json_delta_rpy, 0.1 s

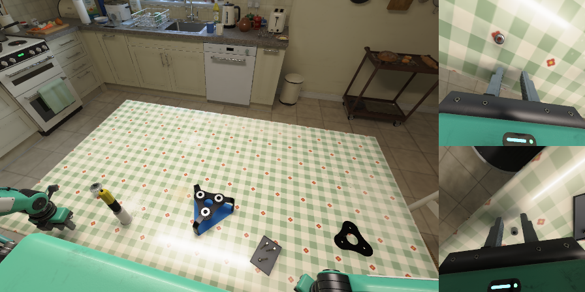R 255 -228 37, -1 0 -100, 50 87 0, 32. L 266 678 35, 0 -1 -100, 26 -97 0, 32. Head 14 46. Camera 131 21 801, 67 17 -72, 24 -97 0

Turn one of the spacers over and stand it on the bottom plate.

{}
